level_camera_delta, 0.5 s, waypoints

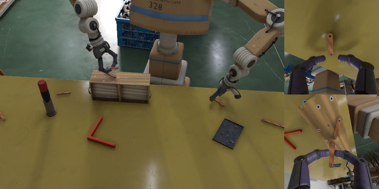R -129 838 1019, 37 92 -12, 52 -11 85, 9, tips 0 -13 129, 0 13 130. L 387 1001 1006, -19 95 24, -78 0 -62, 29, tips 0 23 130, 0 -23 131. Base. Camera 1781, 1 70 71, 100 -1 0

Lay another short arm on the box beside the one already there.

R460516505509506524491t500502499i500496498 L500500500500500500499t500500500i500500500 B500500500
